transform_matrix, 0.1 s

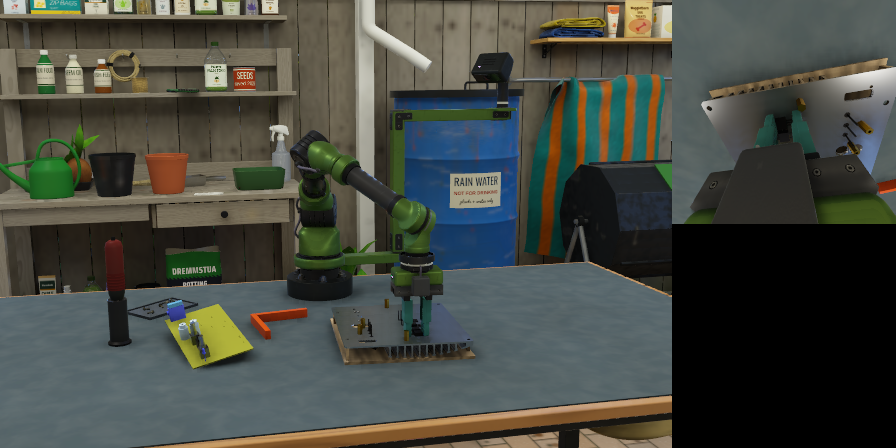R 492 108 49, 0 0 -100, -8 -100 0, 24. Camera 1863 -316 510, -97 19 -17, 19 98 -1
matrix: 0.997 -0.083 -0.002 0.492 -0.083 -0.997 0.000 0.108 -0.002 0.000 -1.000 0.049; gripper: 0.024

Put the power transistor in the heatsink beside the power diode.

matrix: 0.997 -0.082 -0.005 0.492 -0.082 -0.997 0.000 0.109 -0.005 0.000 -1.000 0.048; gripper: 0.039
